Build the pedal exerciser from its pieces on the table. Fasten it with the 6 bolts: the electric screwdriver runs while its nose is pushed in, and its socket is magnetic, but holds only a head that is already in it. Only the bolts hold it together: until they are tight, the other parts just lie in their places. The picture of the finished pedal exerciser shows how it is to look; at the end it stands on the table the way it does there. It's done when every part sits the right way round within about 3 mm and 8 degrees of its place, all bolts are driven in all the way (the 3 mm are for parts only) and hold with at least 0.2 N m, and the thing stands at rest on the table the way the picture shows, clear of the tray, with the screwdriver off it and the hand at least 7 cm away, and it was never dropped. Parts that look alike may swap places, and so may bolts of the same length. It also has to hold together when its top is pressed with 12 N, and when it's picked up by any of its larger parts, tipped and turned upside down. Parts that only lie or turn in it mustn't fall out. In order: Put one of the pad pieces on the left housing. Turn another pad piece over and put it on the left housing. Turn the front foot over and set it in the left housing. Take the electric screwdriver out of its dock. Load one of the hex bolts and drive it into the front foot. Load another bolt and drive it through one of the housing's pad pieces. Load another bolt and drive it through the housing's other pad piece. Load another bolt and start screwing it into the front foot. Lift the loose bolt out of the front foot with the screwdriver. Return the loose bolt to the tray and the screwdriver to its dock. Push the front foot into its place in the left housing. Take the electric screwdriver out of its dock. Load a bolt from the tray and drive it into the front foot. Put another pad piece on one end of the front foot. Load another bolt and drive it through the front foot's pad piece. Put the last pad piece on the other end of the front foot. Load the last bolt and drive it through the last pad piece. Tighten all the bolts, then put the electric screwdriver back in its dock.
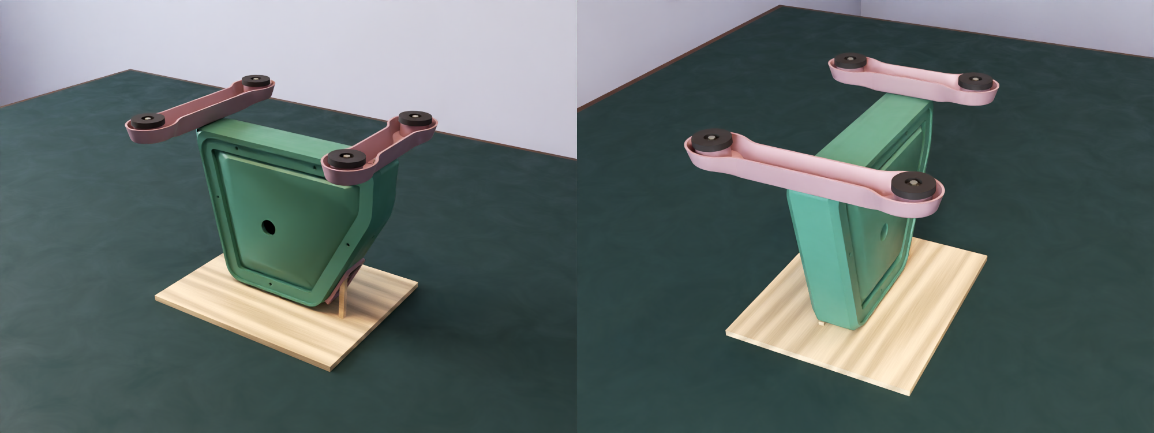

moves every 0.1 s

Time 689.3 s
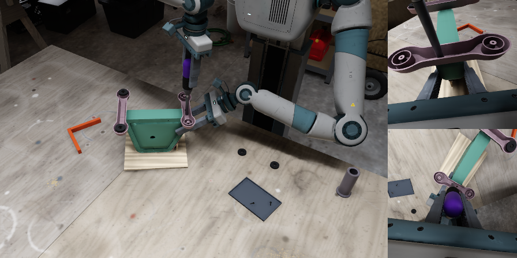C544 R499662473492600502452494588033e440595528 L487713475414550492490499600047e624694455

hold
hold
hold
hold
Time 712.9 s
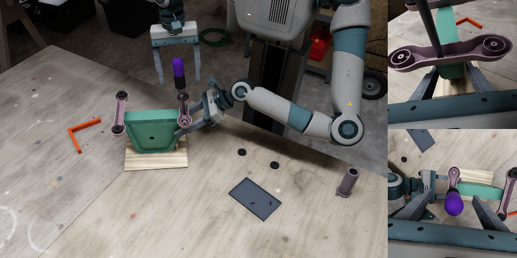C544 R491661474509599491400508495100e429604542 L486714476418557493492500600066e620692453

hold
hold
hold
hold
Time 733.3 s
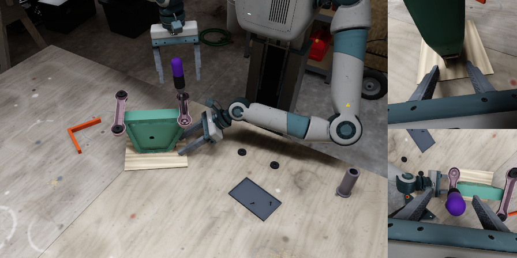C544 R492661474509599491400508495100e429604542 L488738476422563494492500600066e623697458

hold
hold
hold
hold
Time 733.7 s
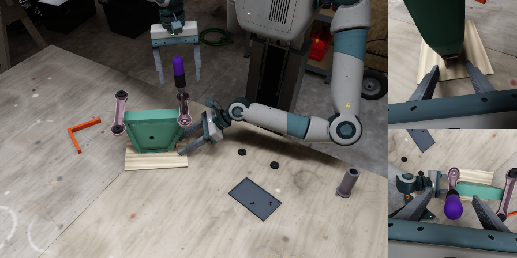C544 R492661474509599491400508495100e429604542 L488738476422563494492500600066e623697459

hold
hold
hold
hold
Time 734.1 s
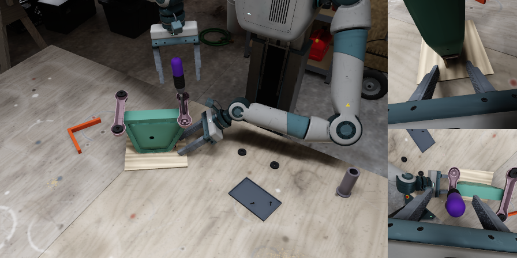C544 R492661474509599491400508495100e429604542 L488738476422563494492500600066e623697459

hold
hold
hold
L502510501
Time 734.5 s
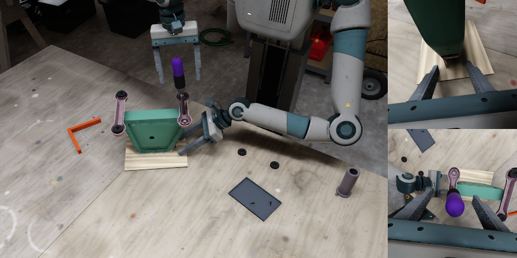C544 R492661474509599491400508495100e429604542 L488738476422563494492500600066e623697459

L502511500
L501512500
L502513500
hold
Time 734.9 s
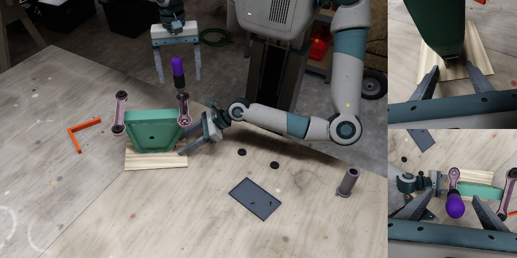C544 R492661474509599491400508495100e429604542 L488738476422562494492500600066e623697459

hold
hold
hold
hold
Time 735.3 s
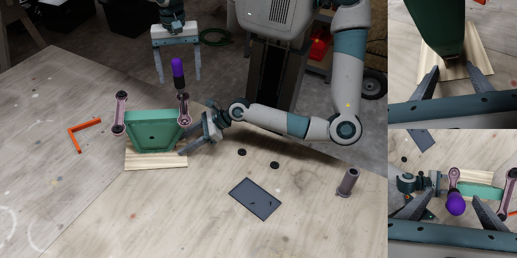C544 R492661474509599491400508495100e429604542 L488738476422562494492500600066e623697459

hold
hold
hold
hold
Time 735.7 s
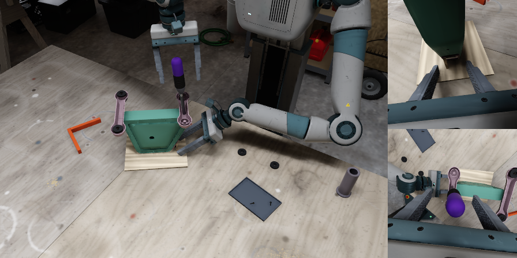C544 R492661474509599491400508495100e429604542 L488738476422562494492500600066e623697459

hold
hold
hold
L502514501
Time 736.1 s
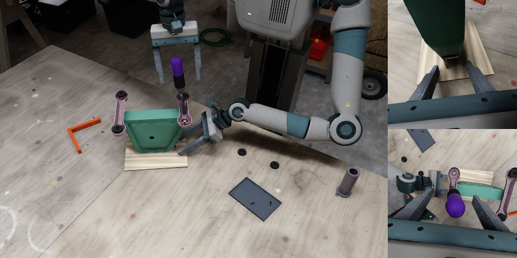C544 R492661474509599491400508495100e429604542 L488738476422562494492500600066e623697459

L502515501
L502517501
L502518500
L503518500
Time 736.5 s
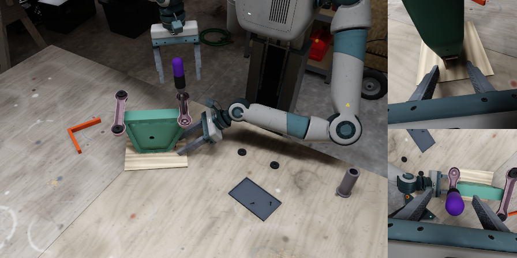C544 R492661474509599491400508495100e429604542 L487738476421561494492500600066e623698459

hold
hold
hold
hold
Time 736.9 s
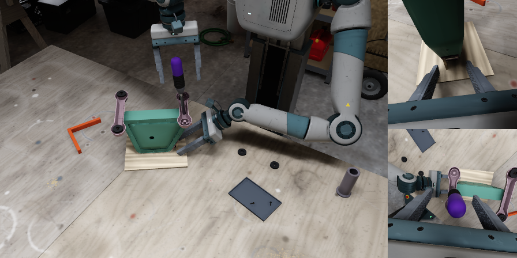C544 R492661474509599491400508495100e429604542 L487738476421561494492500600066e623698459

hold
hold
hold
hold
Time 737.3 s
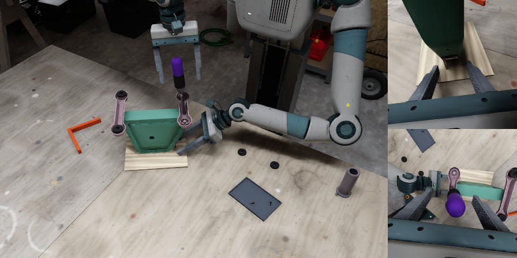C544 R492661474509599491400508495100e429604542 L487738476421561494492500600066e623698459

hold
hold
hold
hold
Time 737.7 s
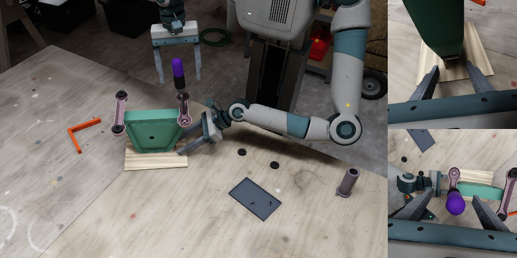C544 R492661474509599491400508495100e429604542 L487738476421561494492500600066e623698459

hold
hold
hold
hold
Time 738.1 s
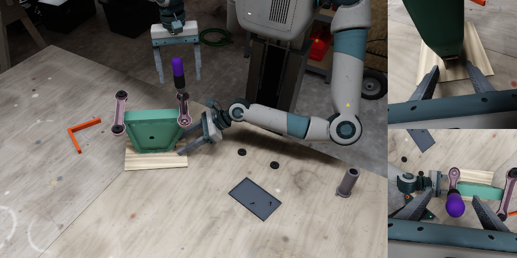C544 R492661474509599491400508495100e429604542 L487738476421561494492500600066e623698459

hold
hold
hold
hold
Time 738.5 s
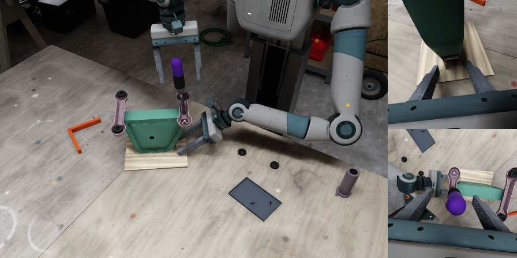C544 R492661474509599491400508495100e429604542 L487738476421561494492500600066e623698459

hold
hold
hold
hold
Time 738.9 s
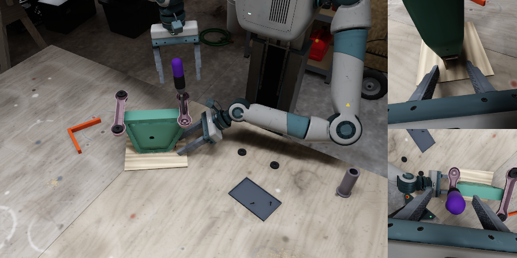C544 R492661474509599491400508495100e429604542 L487738476421561494492500600066e623698459

hold
hold
hold
hold
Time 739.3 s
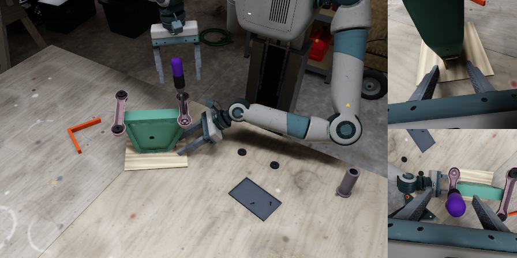C544 R492661474509599491400508495100e429604542 L487738476421561494492500600066e623698459

hold
hold
hold
hold
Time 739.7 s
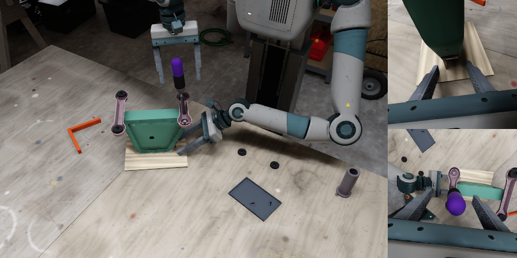C544 R492661474509599491400508495100e429604542 L487738476421561494492500600066e623698459

hold
hold
hold
hold
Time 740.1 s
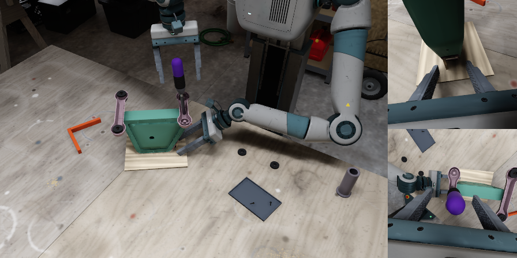C544 R492661474509599491400508495100e429604542 L487738476421561494492500600066e623698459

hold
hold
hold
hold
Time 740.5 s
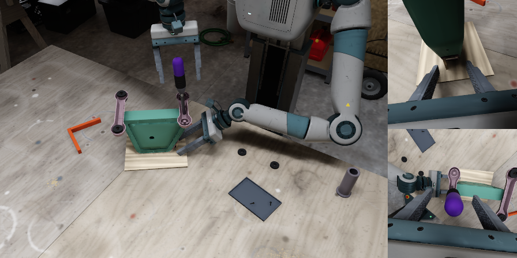C544 R492661474509599491400508495100e429604542 L487738476421561494492500600066e623698459

hold
hold
hold
hold
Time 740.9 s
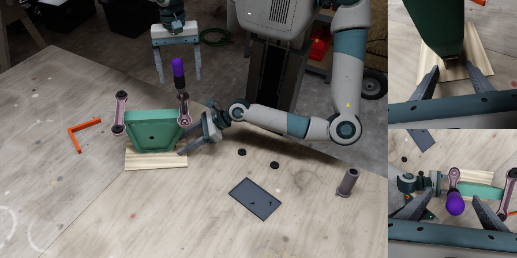C544 R492661474509599491400508495100e429604542 L487738476421561494492500600066e623698459

hold
hold
hold
hold
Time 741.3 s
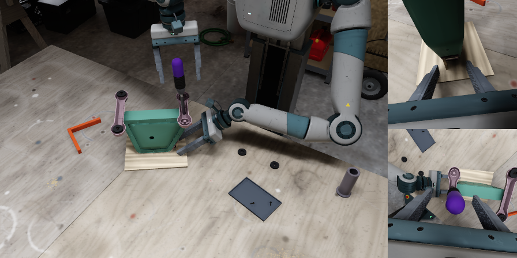C544 R492661474509599491400508495100e429604542 L487738476421561494492500600066e623698459

hold
hold
hold
hold
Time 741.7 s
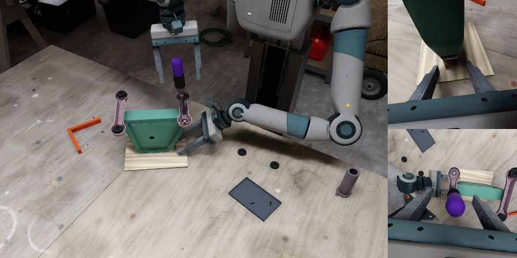C544 R492661474509599491400508495100e429604542 L487738476421561494492500600066e623698459

hold
hold
hold
hold
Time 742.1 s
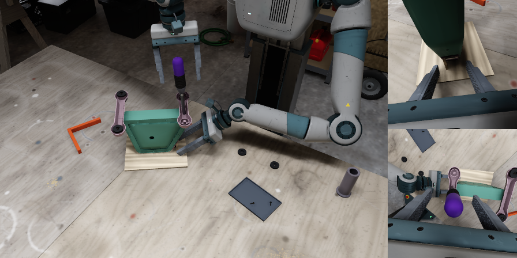C544 R492661474509599491400508495100e429604542 L487738476421561494492500600066e623698459

L503519500
L503521500
L503522500
L504523500
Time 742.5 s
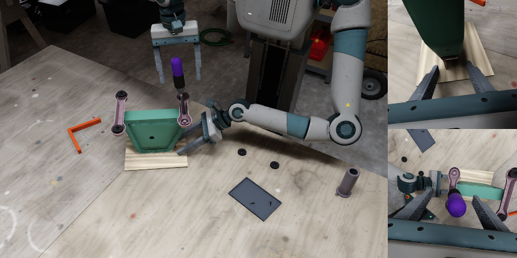C544 R492661474508599491400508495100e429604542 L487738476421560494493500600066e623698459

L504524500
hold
hold
hold
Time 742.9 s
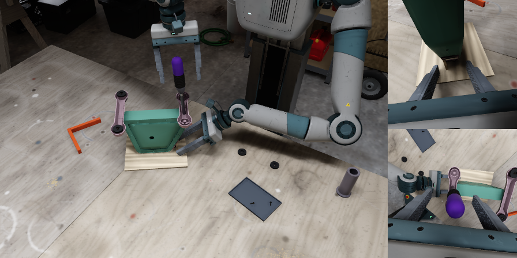C544 R492661474508599491400508495100e429604542 L487738476420560494493500600066e623698460

hold
hold
hold
hold
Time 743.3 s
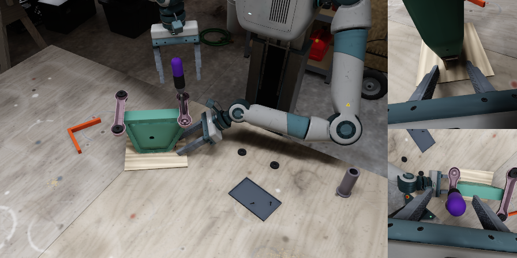C544 R492661474508599491400508495100e429604542 L487738476420560494493500600066e623698460

hold
hold
hold
hold
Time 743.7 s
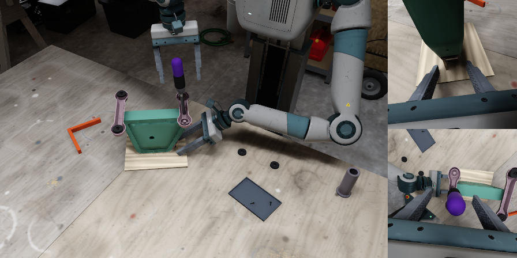C544 R492661474508599491400508495100e429604542 L487738476420560494493500600066e623698460

hold
hold
L505525500
L505526500
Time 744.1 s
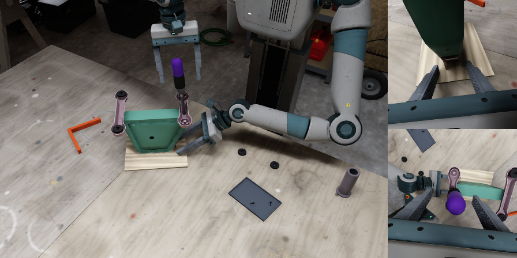C544 R492661474508599491400508495100e429604542 L487738476420560494493500600066e623698460

L504527500
L504528500
hold
hold
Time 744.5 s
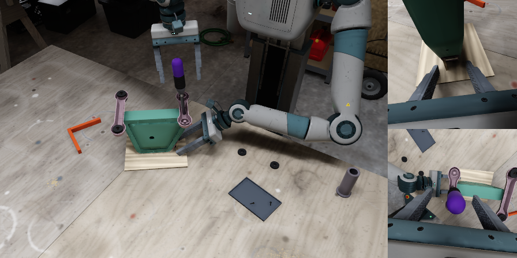C544 R492661474508599491400508495100e429604542 L487738476420559494493500600066e623698460

hold
hold
hold
hold
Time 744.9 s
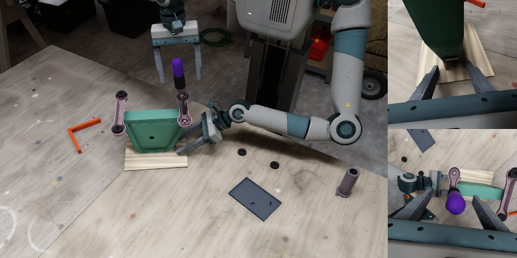C544 R492661474508599491400508495100e429604542 L487738476420559494493500600066e623698460

hold
hold
hold
hold
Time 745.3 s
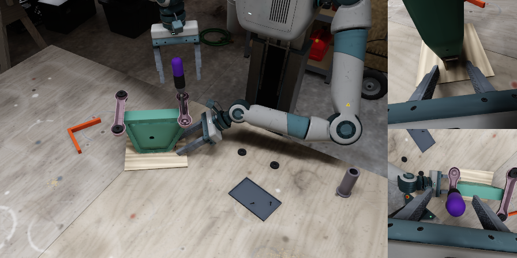C544 R492661474508599491400508495100e429604542 L487738476420559494493500600066e623698460

hold
hold
hold
hold
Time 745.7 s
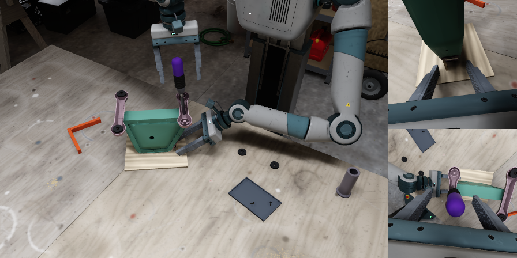C544 R492661474508599491400508495100e429604542 L487738476420559494493500600066e623698460

hold
hold
hold
hold
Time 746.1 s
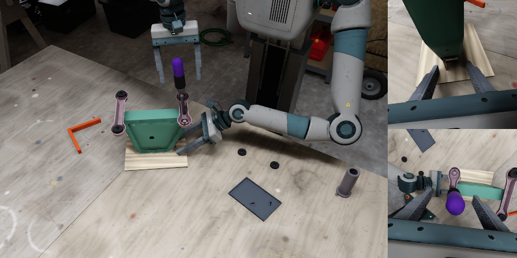C544 R492661474508599491400508495100e429604542 L487738476420559494493500600066e623698460

hold
hold
hold
hold
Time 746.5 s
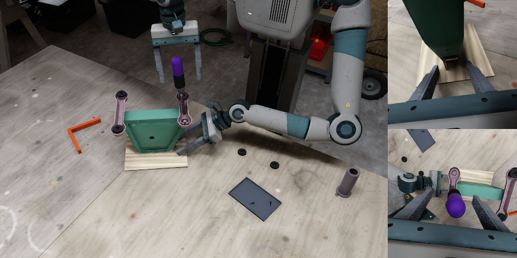C544 R492661474508599491400508495100e429604542 L487738476420559494493500600066e623698460

hold
hold
hold
hold
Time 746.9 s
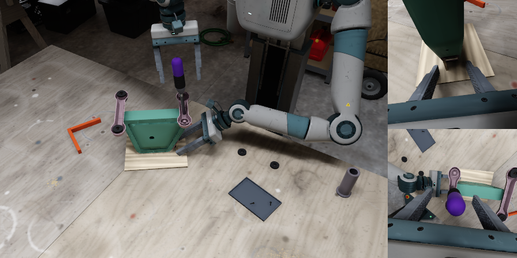C544 R492661474508599491400508495100e429604542 L487738476420559494493500600066e623698460

hold
hold
hold
hold
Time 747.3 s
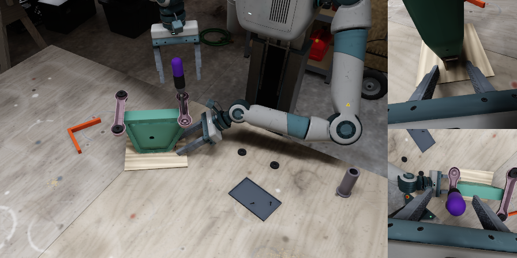C544 R492661474508599491400508495100e429604542 L487738476420559494493500600066e623698460

hold
hold
hold
hold
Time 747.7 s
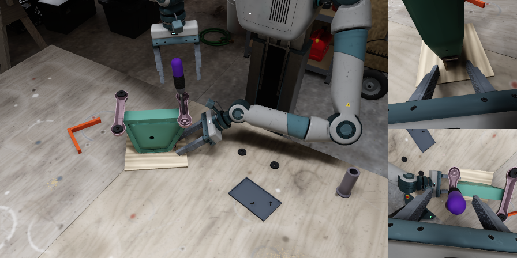C544 R492661474508599491400508495100e429604542 L487738476420559494493500600066e623698460

hold
hold
hold
hold
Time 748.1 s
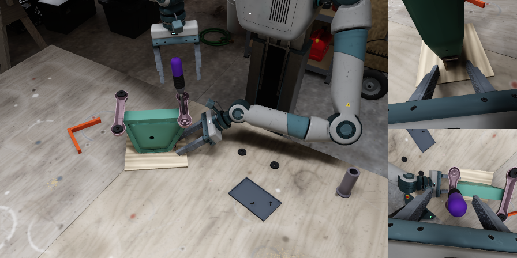C544 R492661474508599491400508495100e429604542 L487738476420559494493500600066e623698460

hold
hold
hold
hold
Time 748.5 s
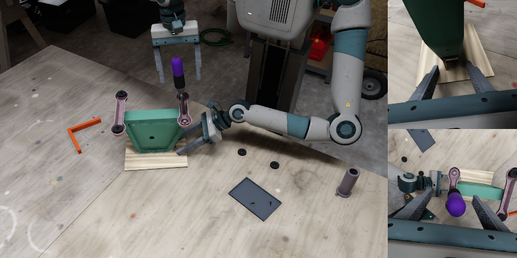C544 R492661474508599491400508495100e429604542 L487738476420559494493500600066e623698460

hold
hold
hold
hold
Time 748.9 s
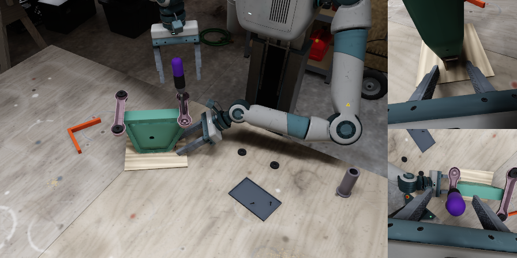C544 R492661474508599491400508495100e429604542 L487738476420559494493500600066e623698460

hold
hold
hold
hold
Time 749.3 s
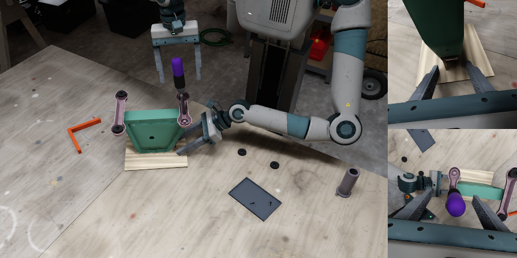C544 R492661474508599491400508495100e429604542 L487738476420559494493500600066e623698460

hold
hold
hold
hold
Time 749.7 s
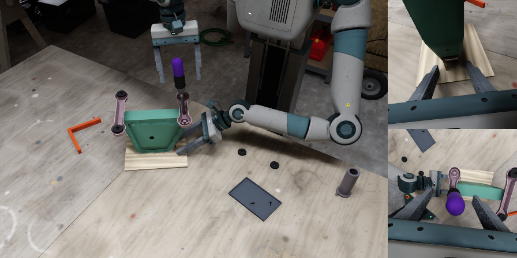C544 R492661474508599491400508495100e429604542 L487738476420559494493500600066e623698460

hold
hold
hold
hold
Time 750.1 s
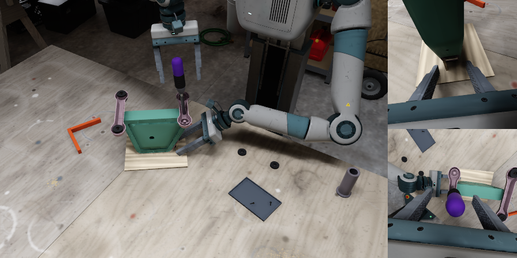C544 R492661474508599491400508495100e429604542 L487738476420559494493500600066e623698460

hold
hold
hold
hold
